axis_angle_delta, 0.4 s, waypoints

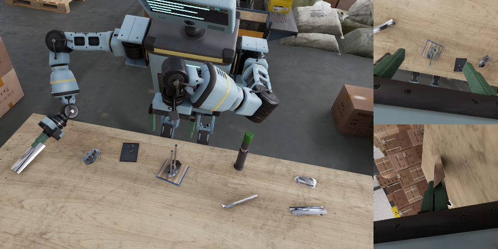R 400 -603 65, 85 -40 -35, -30 18 -94, 0. L 490 13 396, 0 0 -100, 0 -100 0, 110. Base. Camera 1119 129 1007, -73 -8 -67, -18 98 8

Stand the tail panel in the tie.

right position: 0.0 0.1 0.7; gripper: 0.0
left position: 0.1 -0.1 -0.4; rotation: -0.91 0.09 -0.39 1.9
base: 0.0 0.0 0.0
